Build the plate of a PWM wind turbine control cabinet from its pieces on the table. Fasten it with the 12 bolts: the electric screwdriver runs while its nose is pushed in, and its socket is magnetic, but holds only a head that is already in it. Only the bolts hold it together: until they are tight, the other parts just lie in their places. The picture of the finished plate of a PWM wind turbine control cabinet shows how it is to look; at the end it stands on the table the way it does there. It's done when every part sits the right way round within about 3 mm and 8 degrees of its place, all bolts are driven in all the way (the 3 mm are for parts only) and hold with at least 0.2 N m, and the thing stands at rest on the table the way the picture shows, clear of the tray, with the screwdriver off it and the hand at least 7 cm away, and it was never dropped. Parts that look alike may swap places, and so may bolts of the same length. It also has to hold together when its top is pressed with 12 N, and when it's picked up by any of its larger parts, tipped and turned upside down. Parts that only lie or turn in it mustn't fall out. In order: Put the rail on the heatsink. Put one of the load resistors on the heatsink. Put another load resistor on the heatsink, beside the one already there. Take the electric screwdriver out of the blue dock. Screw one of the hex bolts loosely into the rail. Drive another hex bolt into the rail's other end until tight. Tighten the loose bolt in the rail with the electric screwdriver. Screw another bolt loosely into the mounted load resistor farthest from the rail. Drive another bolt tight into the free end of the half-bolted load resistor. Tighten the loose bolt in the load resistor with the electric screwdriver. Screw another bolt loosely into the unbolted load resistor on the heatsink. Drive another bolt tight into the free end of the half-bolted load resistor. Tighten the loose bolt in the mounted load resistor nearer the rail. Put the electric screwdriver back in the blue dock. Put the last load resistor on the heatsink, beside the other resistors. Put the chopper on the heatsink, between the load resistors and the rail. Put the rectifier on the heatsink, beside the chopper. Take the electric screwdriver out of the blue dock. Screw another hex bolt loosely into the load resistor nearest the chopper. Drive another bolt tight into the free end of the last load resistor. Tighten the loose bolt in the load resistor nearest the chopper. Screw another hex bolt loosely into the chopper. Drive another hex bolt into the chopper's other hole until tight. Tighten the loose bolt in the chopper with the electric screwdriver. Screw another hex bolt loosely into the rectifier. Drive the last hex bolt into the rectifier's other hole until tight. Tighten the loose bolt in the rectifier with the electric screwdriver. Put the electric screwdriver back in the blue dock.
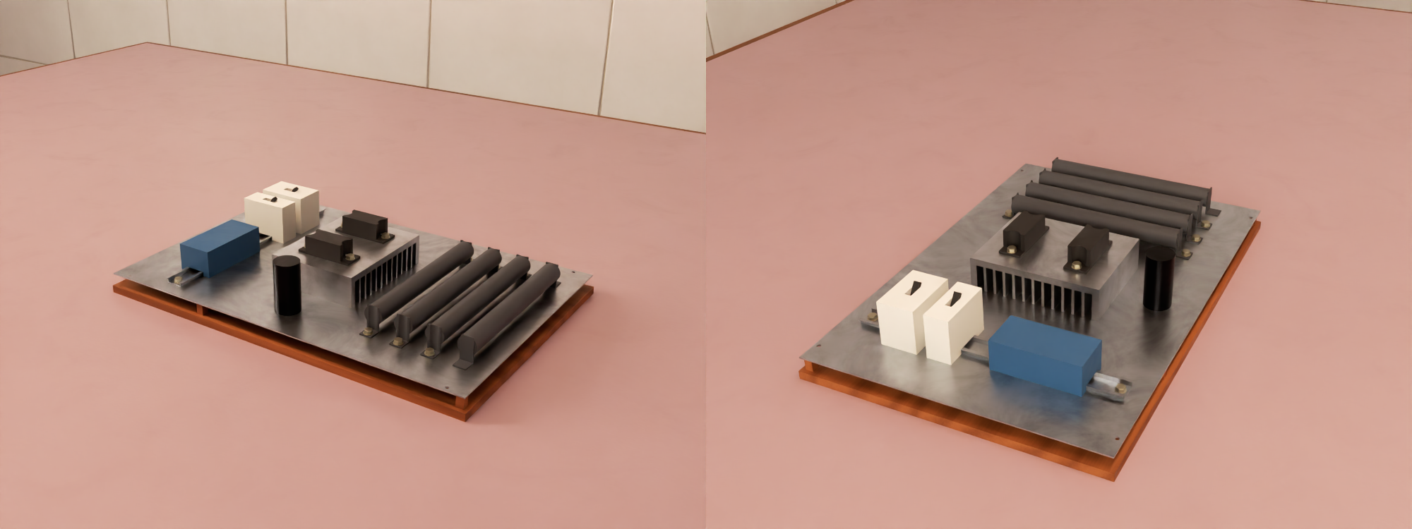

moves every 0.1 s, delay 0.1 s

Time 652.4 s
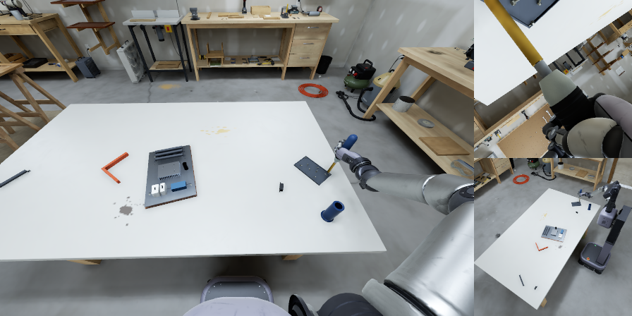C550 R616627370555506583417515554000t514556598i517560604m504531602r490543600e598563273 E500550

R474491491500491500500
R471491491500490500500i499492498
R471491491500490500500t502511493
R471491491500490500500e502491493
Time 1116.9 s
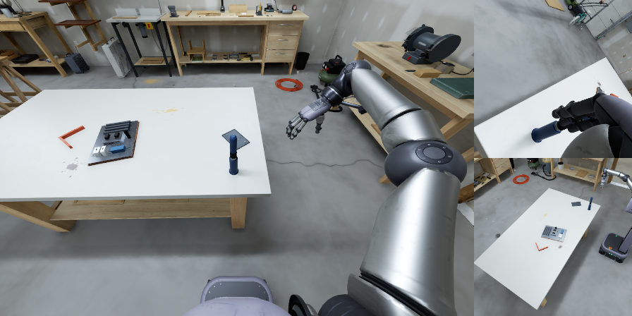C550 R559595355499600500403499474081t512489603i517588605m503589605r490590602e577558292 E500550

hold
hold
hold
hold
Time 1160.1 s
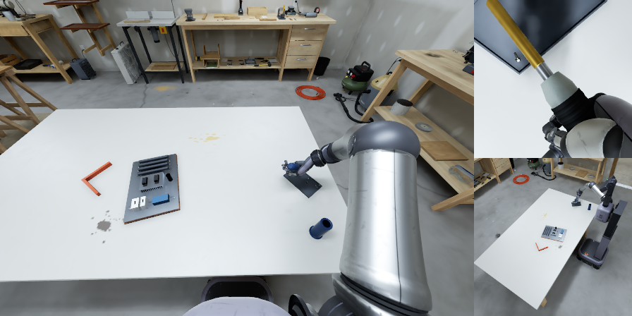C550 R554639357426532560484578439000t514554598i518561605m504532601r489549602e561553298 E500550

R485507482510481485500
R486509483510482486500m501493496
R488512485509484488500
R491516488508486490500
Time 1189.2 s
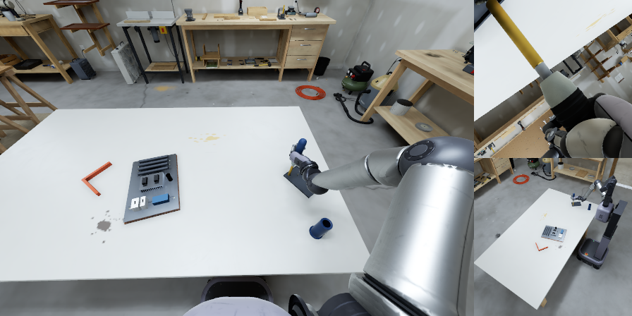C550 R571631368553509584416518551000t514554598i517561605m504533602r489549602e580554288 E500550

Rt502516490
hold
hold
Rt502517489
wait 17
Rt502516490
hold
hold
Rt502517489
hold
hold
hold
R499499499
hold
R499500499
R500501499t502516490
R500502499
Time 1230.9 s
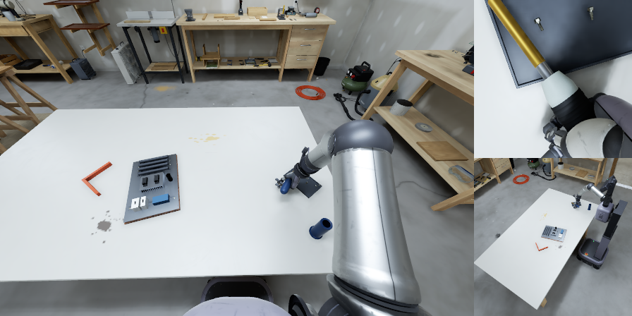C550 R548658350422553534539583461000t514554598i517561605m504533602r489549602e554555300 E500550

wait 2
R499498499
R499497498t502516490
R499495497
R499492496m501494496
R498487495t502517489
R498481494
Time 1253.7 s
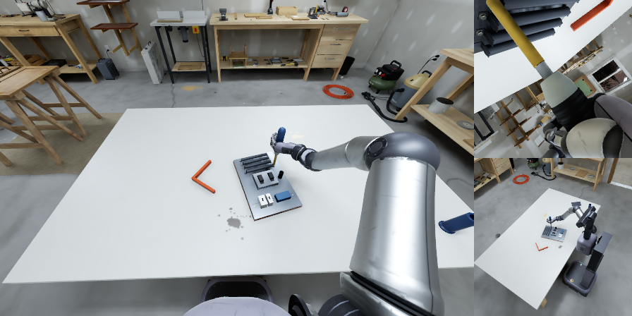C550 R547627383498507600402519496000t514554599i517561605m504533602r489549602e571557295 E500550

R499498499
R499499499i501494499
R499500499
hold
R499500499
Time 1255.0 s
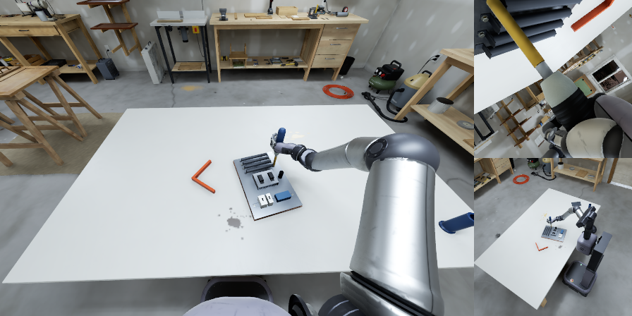C550 R547627383498507600402518496000t514554599i517560605m504533602r489549602e571558295 E500550

hold
Ri499494499
hold
hold
Rt502517489
hold
hold
hold
Rt502516490
R498498499
hold
hold
Rt502517489
R499498499
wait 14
R499499499
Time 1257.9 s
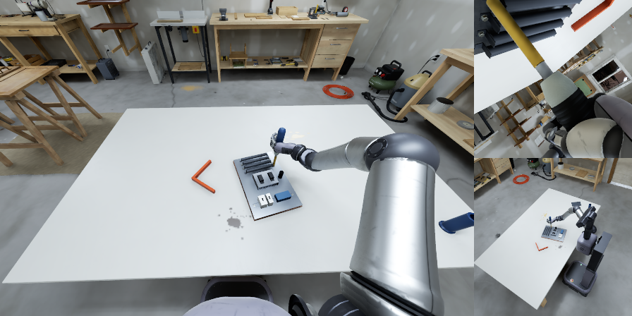C550 R547627383498507600402518496000t514554598i517561605m504533602r489549602e571558295 E500550

hold
hold
R499500500
hold
hold
R499500499
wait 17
R499499499
R499498500
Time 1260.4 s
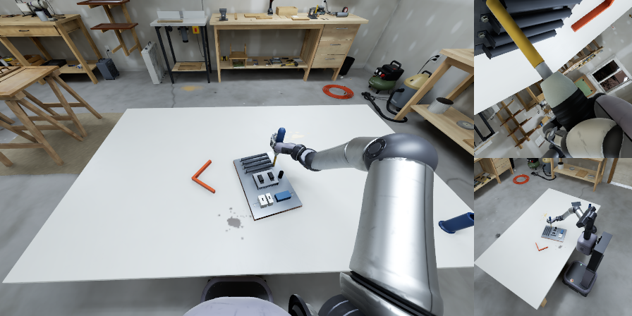C550 R547627383497507600402518496000t514554598i517560605m504533602r489549602e571558296 E500550

hold
R498498499
hold
hold
hold
R499498499
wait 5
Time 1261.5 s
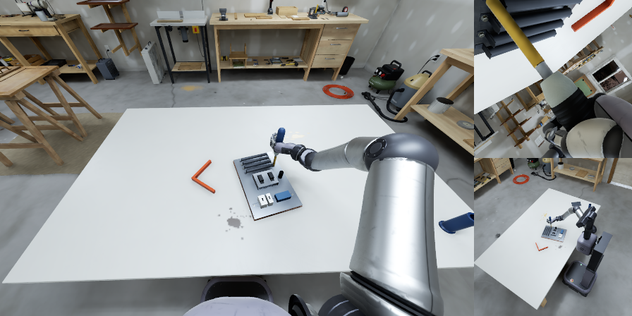C550 R547627383497507600402518496000t514554598i517561605m504533602r489549602e571558296 E500550

R499498499
hold
hold
hold
hold
hold
hold
hold
hold
hold
hold
R498498499
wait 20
R499499499
hold
R499500499
hold
R499500499
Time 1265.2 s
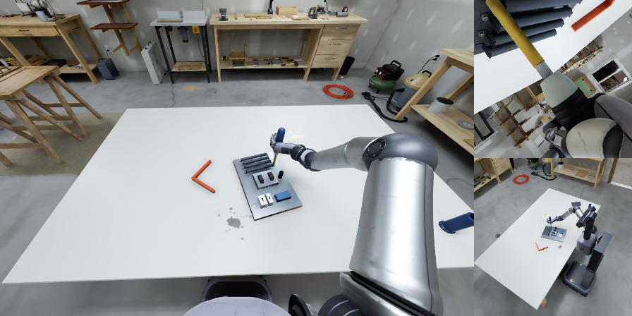C550 R547627383497507600402518496000t514554598i517560605m504533602r489549602e571558296 E500550

hold
Ri500495500
hold
hold
Ri500493499
hold
hold
hold
Ri500494499
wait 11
R499498500
hold
R499497499
R500496498
hold
hold
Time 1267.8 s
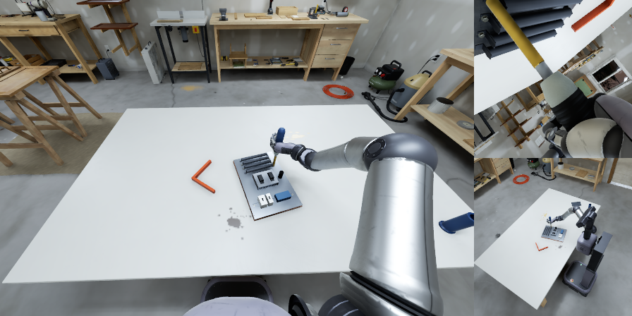C550 R547627383498507600402518496000t514555598i518561605m504533602r489549602e571558296 E500550

Rt502516490
hold
hold
Rt502517489
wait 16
R499499498
R500499498
R501498498
hold
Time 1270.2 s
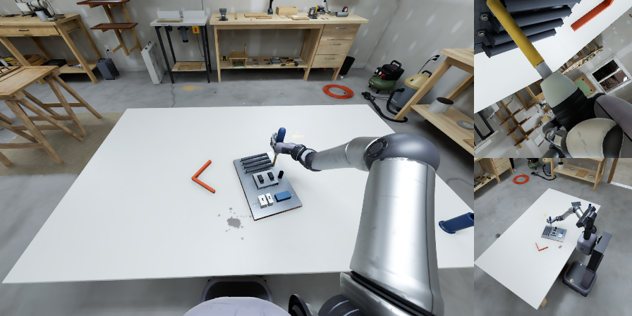C550 R547627383498507600402518496000t514554598i518561605m504533602r489549602e571558295 E500550

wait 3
R498499499
hold
hold
R498498499
hold
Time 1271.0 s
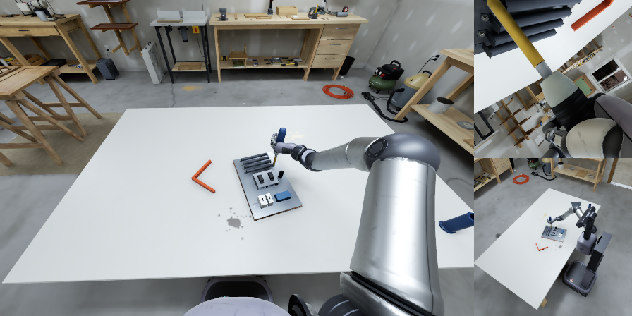C550 R548627383498507600402518496000t514554598i518561605m504533602r489549602e571558295 E500550

hold
Rt502516490
hold
hold
Rt502517489
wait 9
R499499499
hold
R499500499
R499500499
hold
hold
hold
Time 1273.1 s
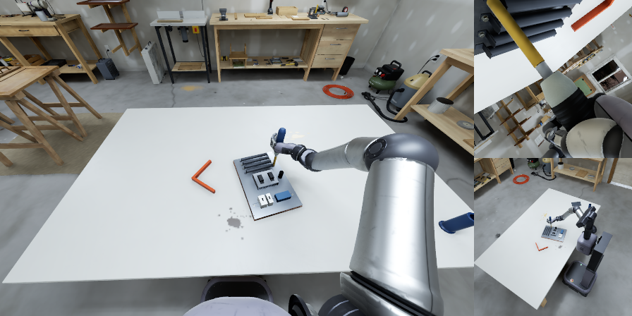C550 R547627383498507600402518496000t514554598i518561605m504533602r489549602e571558296 E500550

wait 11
Rt502516490
hold
hold
hold
Rt503517489
hold
hold
R499499499
R499498499t502516490
R499497499
hold
R498497500t502517489
hold
hold
R499498499
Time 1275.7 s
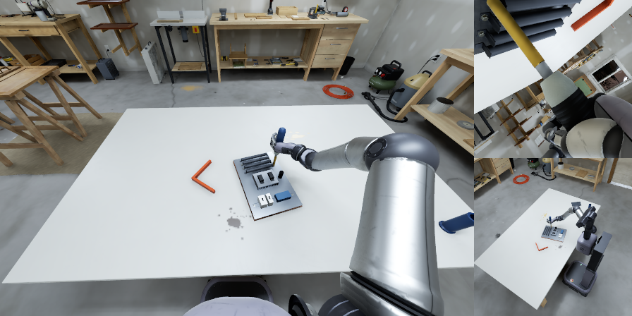C550 R547627383498507600402518496000t514554598i518561605m504533602r489549602e571558295 E500550

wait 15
Rt502516490
hold
hold
Rt502517489
R499498500
hold
R499498499
hold
hold
hold
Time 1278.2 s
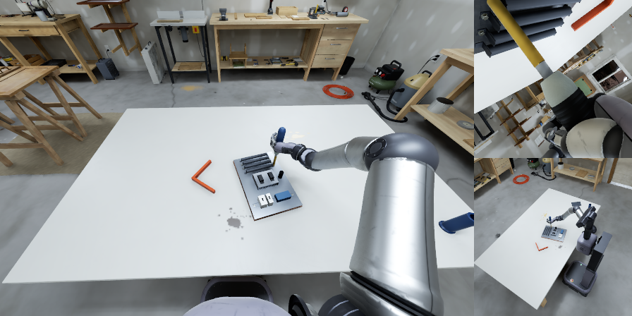C550 R547627383498507600402518496000t514554598i518561605m504533602r489549602e571558296 E500550

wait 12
Rt502516490
hold
R499499499
R498500499t502517489
hold
R499500499
hold
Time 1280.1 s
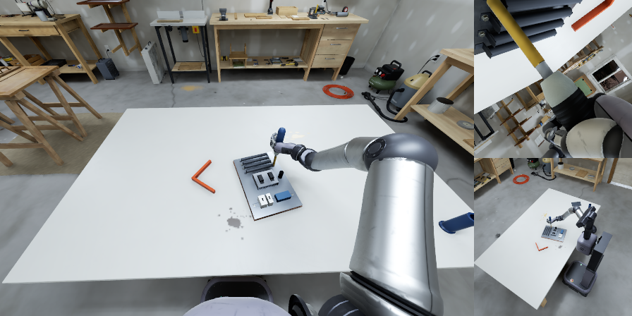C550 R547627383498507600402518496000t514554598i518561605m504533602r489549602e571558296 E500550

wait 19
R499500499
R499501500
R499502500
R499503501
R499504500
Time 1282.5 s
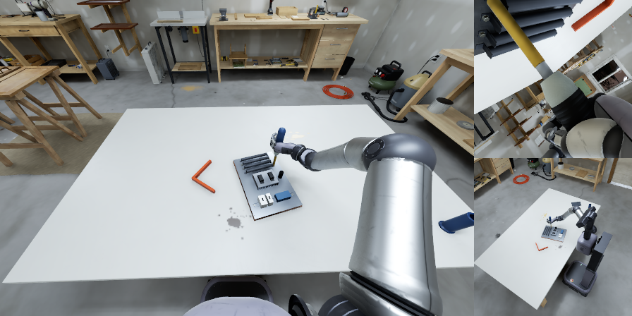C550 R547628384498507600402518496000t514554598i518561605m504533602r489549602e571559296 E500550

hold
R500504499
hold
hold
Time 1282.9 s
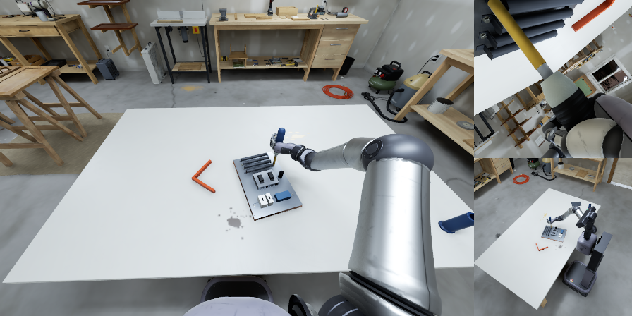C550 R547628384497507600402518496000t514555598i518561605m504533602r489549602e571559297 E500550

hold
hold
hold
hold
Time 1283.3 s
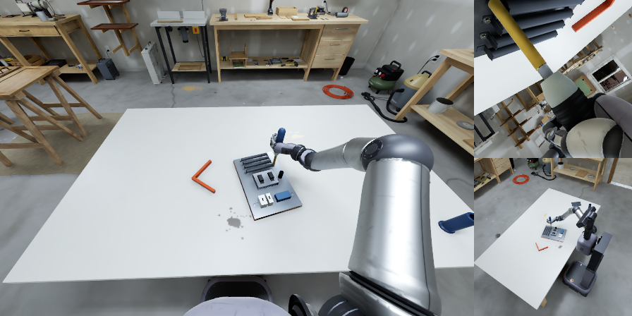C550 R548628384497508600402518496000t514555598i518561605m504533602r489549602e571559297 E500550

hold
hold
hold
hold
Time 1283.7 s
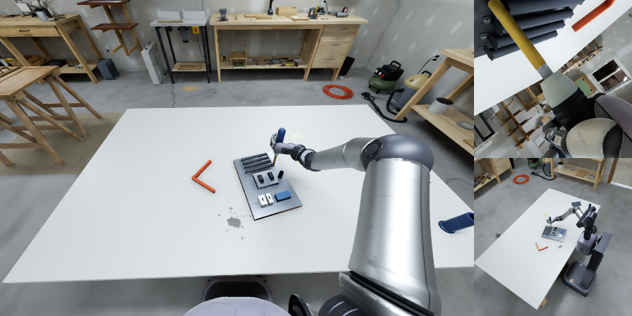C550 R548628384497508600402518496000t514555598i518561605m504533602r489549602e571559297 E500550

hold
hold
hold
hold
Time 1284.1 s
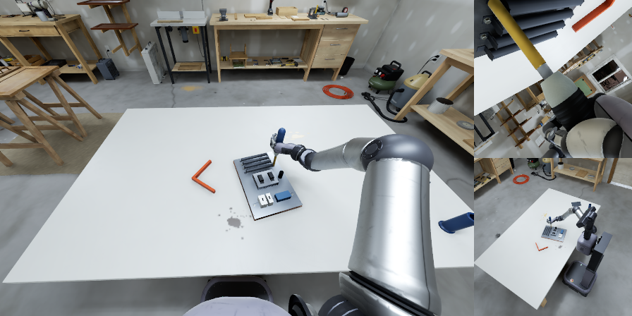C550 R548628384497508600402518496000t514555598i518561605m504533602r489549602e571559297 E500550

hold
hold
hold
hold
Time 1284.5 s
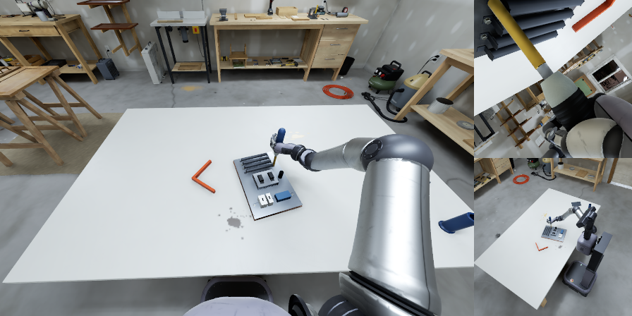C550 R548628384497508600402518496000t514555598i518561605m504533602r489549602e571559297 E500550

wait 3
R499501499
R499499499
R499496498
R500491498
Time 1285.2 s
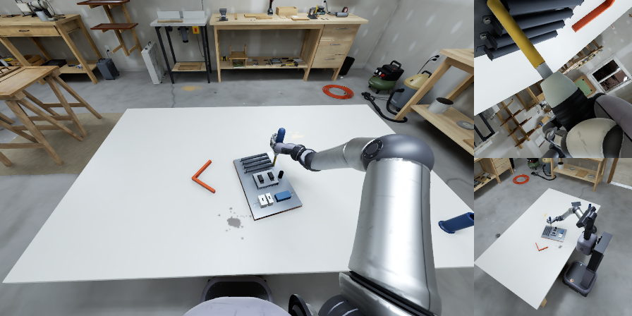C550 R547628384497508600402518496000t514555598i518561605m504533602r489549602e571559296 E500550

R500486498
R500477499
R500471499
R500470499
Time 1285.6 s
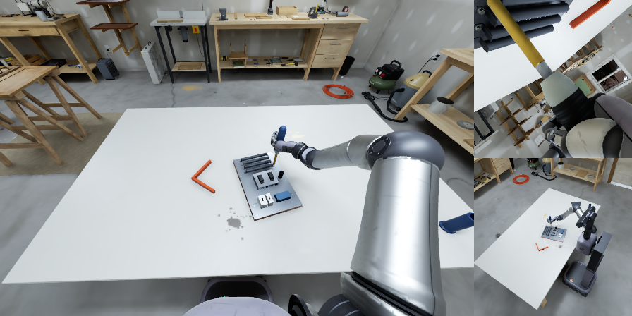C550 R548624383498507600402518496000t514555598i518561605m504533602r489549602e571556295 E500550

R500476500
R500483500
hold
hold
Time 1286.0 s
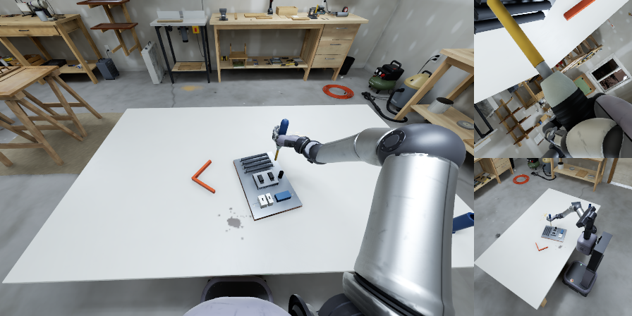C550 R548617383498507600402518496000t514555598i518561605m504533602r489549602e571551293 E500550

R499497499t502516490
hold
hold
hold
Rt502517489
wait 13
Rm501494496
Rt501516490
hold
Rm501495497
Rt502517489m501495498
hold
hold
Rm501494496
Rt502516490 B500498500
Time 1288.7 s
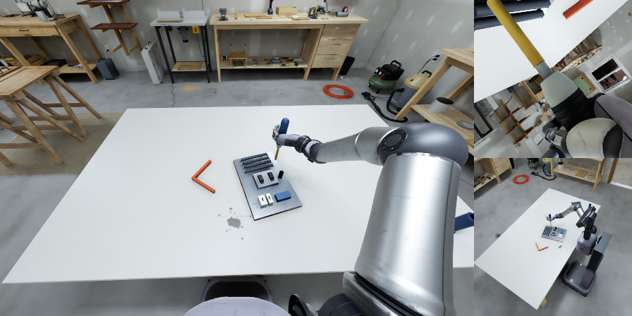C550 R548616384498507600402518496000t514555598i518561605m504533602r489549602e571550292 E500550

B500492500
B500483501
Rt502517489m501495497 B501474501
B501466501
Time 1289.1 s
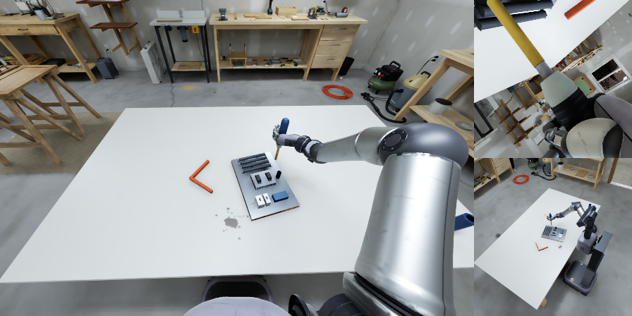C550 R549616384498507600402519496000t514554599i518561605m504532601r489549602e571550292 E500550

B501458501
B501451501
B501445502
B501440502
